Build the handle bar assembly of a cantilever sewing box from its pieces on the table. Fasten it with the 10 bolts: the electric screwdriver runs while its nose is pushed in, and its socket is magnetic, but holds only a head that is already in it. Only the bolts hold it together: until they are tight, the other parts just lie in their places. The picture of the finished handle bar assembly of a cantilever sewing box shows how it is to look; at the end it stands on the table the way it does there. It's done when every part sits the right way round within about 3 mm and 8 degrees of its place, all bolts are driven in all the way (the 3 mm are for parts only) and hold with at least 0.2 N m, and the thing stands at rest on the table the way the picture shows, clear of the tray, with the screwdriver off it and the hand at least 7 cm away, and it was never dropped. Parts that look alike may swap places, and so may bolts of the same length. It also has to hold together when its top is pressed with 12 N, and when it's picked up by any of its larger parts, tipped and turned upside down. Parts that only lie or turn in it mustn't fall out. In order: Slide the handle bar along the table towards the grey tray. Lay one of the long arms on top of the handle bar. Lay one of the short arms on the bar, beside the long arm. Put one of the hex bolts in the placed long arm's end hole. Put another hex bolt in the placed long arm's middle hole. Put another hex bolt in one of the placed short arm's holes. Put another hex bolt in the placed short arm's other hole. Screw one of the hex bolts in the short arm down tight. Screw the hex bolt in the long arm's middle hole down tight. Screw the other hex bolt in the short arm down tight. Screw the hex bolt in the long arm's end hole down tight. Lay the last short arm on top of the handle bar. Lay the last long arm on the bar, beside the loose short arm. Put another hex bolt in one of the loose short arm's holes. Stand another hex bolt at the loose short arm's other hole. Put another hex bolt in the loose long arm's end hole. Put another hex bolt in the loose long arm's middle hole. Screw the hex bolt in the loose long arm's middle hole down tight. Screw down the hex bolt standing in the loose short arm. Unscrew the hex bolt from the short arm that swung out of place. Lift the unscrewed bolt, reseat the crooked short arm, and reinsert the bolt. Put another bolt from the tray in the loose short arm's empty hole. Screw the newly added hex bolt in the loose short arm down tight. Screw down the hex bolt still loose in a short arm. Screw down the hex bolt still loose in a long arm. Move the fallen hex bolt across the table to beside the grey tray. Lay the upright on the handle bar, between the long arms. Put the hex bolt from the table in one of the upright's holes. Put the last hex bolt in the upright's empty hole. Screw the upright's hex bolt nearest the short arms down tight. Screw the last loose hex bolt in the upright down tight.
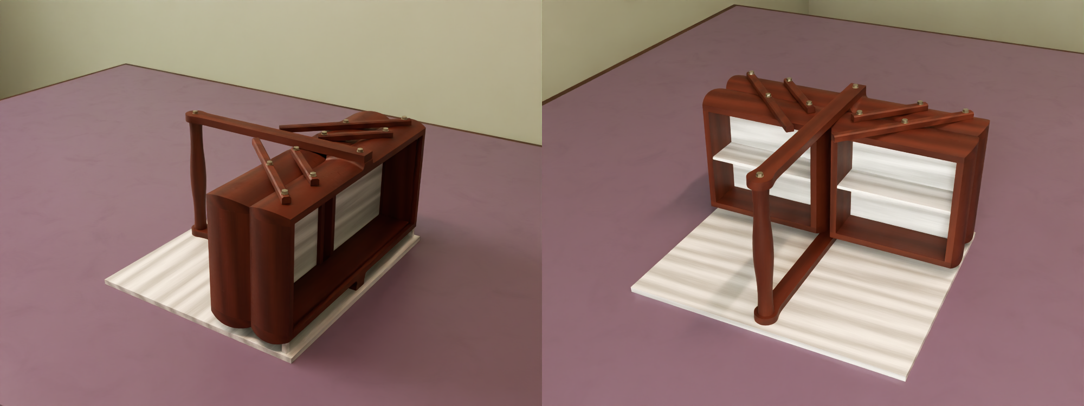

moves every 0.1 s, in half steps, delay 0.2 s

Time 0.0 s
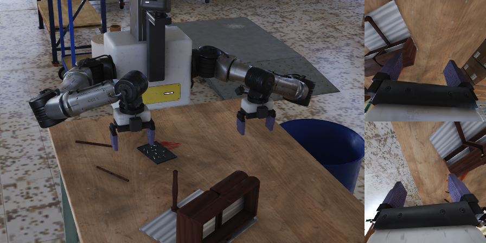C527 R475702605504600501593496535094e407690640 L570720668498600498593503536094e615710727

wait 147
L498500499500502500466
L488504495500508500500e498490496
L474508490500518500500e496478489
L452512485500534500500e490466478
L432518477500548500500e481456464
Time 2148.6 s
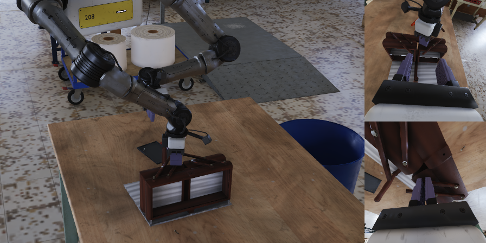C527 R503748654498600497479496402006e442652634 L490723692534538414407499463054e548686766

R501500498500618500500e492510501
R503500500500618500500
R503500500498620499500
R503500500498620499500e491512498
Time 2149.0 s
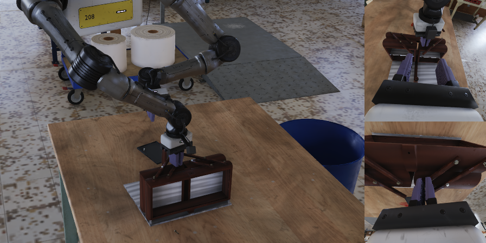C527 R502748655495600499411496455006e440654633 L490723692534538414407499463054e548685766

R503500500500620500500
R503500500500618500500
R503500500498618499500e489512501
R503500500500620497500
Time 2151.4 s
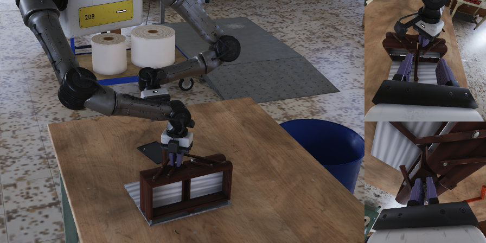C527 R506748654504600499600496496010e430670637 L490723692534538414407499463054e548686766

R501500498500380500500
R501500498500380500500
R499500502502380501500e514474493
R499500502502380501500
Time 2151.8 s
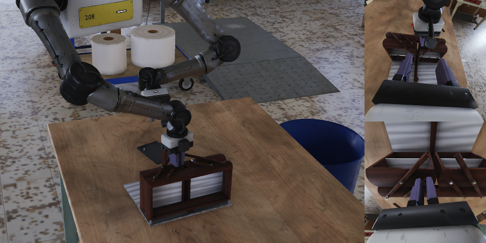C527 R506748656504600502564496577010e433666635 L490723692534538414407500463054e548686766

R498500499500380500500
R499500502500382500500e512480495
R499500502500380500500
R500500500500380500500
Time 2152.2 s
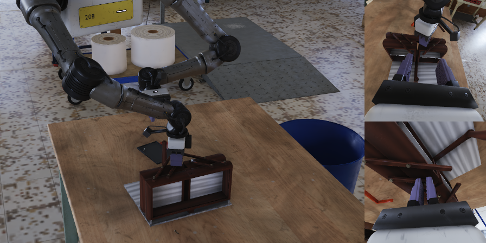C527 R505748657500600504469496595010e436661634 L490723692534538414407499463054e548686766

R500500500500382500500e514480499
R500500500500382500500
R501500498500380500500
R501500498500380500500e513484501
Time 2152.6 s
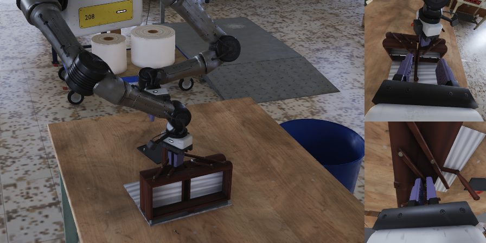C527 R503748657497600503411496546010e438657633 L490723692534538414407500463054e548686766

R500498500500380500500
R500498500500380500500
R500500500500382500500e510486501
R498500499500382500500
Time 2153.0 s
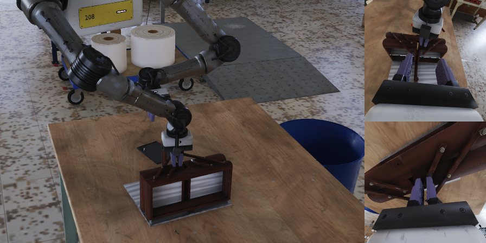C527 R502748655496600499414496449010e440654633 L490723692534538414407499463054e548686766

R500498500500380500500
R500500500500380500490e509488502
R502500501500382500500
R500500500500400500500
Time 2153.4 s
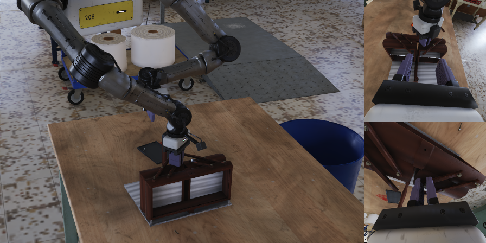C527 R503748654499600496486496401010e442651634 L490723692534538414407500463054e548686766

R498500499500444500500
hold
hold
hold
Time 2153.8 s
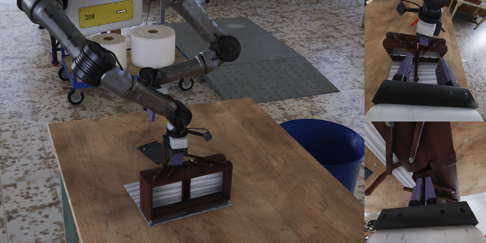C527 R504748654500600496522496403006e443651634 L490723692534538414407500463054e548686766

hold
hold
hold
hold
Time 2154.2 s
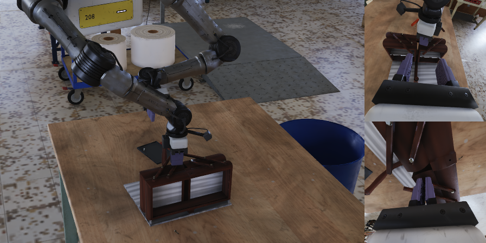C527 R504748654500600496522496403006e443651634 L490723692534538414407500463054e548686766

hold
hold
R498500496500506500500
R500500497500546500500e500500500
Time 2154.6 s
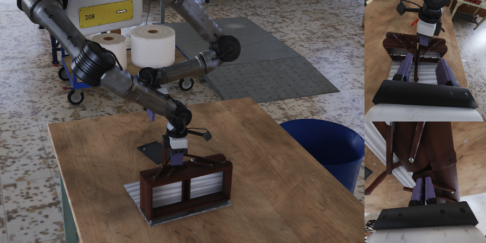C527 R504748654500600496522496403006e443651634 L490723692534538414407500463054e548686766

R498500499499594502500
R498502499499616502500e496508499
R498502499500620500500
R499502502500618500500
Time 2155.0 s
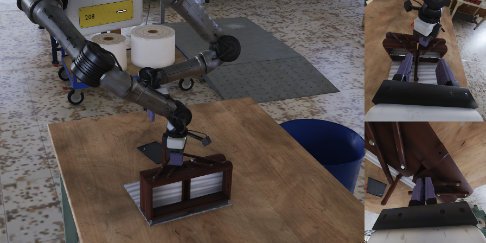C527 R503748654498600496466496406006e442652633 L490723692534538414407500463054e548686766

R499502502500618500500e493510502
R500502503500620500500
R502502504500620500500
R502502504501620498500e492514501
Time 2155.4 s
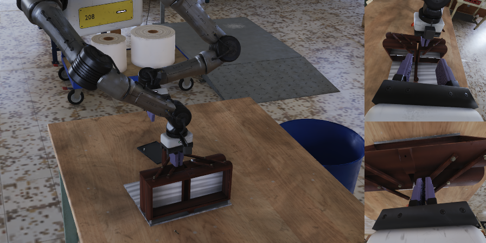C527 R502748655496600499402496479006e440654633 L490723692534538414407499463054e548685766

R502502504501618498500
R503502503501618498500
R505502504501620498500e490518502
R506502502501620498500
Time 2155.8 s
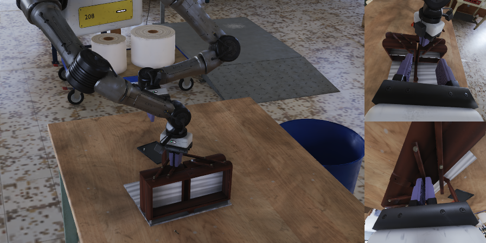C527 R503748657497600503422496563006e438657633 L490723692534538414407499463054e548685766

R506502502500618497500
R507502501500620497500e489520504
R507502501500620497500
R508502499500620497500e490520505
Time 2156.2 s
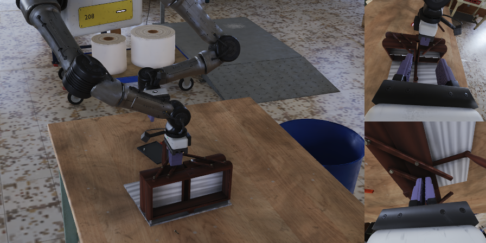C527 R504748657500600504501496600006e435661634 L490723692534538414407499463054e548686766

R508502499500620497500
R508502497500618497500
R508502497498618496500e488522508
R507502495497620497500
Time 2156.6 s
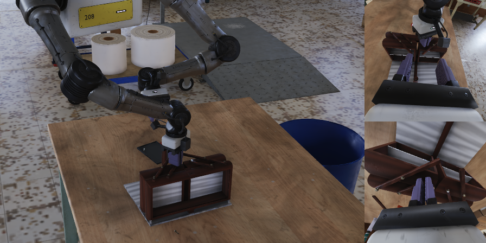C527 R505748656502600503571496570006e433666635 L490723692534538414407499463054e548686766

R507502495498620499500
R505502494498620499500e486526509
R505502494497620497500
R502502494498620499500e487524512
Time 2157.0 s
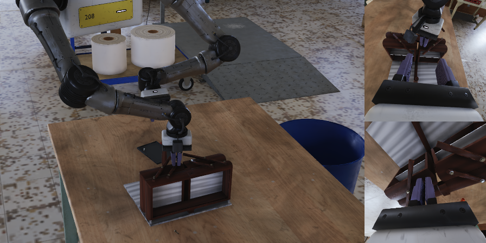C527 R505748655503600499597497477006e430671637 L490723693534538414407499463054e548686766

R502502494498608499514
R501502496498530499504
R501502496498438499500e508486491
R501502496498390499500
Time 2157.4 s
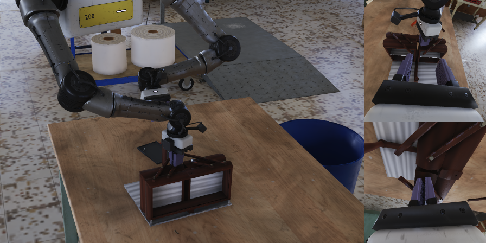C527 R505748654503600497578496438012e428675639 L490723692534538414407500463054e548686766

R503498500500380500500
R502498501500378500500e516472488
R500498500500380500500
R501498498500382500500
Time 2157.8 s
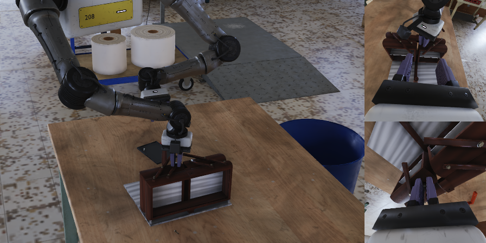C527 R506748655505600500597496523010e431670636 L490723692534538414407499463054e548686766

R500500500500382500500e515474492
R499500502500380500500
R500498500500380500500
R500500500500380500500e514478496
